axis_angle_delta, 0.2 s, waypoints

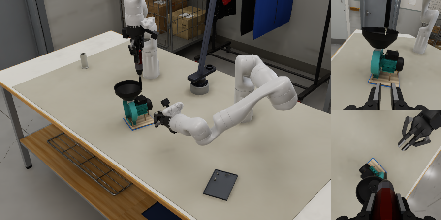R 460 58 390, 0 1 -100, 87 50 0, 30. L 473 187 156, -21 -94 -28, -98 18 13, 15. Camera 1416 1238 1095, -57 -61 -54, -71 70 -4

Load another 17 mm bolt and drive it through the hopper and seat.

right position: -0.2 -2.7 2.3; rotation: -0.71 0.66 -0.25 0.2; gripper: 1.9
left position: -0.3 4.7 -1.1; rotation: 0.76 0.28 0.59 13.6; gripper: 1.2
